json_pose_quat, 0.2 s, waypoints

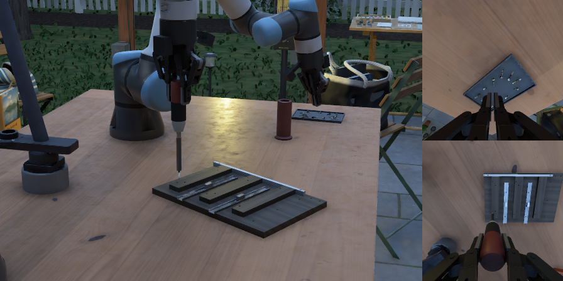R 294 44 984, 0 0 -100, 87 -50 0, 31. L 521 682 827, 17 16 -97, -69 72 0, 4. Camera 687 -1263 1324, -23 92 -31, 97 24 0
{"right": {"position": [0.294, 0.044, 0.984], "rotation": [0.001, 0.865, 0.502, -0.002], "gripper": 0.031}, "left": {"position": [0.521, 0.682, 0.827], "rotation": [0.109, -0.372, 0.921, 0.043], "gripper": 0.004}}

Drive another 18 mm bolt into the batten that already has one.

{"right": {"position": [0.294, 0.044, 0.985], "gripper": 0.010}, "left": {"position": [0.521, 0.684, 0.815], "rotation": [0.119, -0.371, 0.920, 0.050], "gripper": 0.007}}
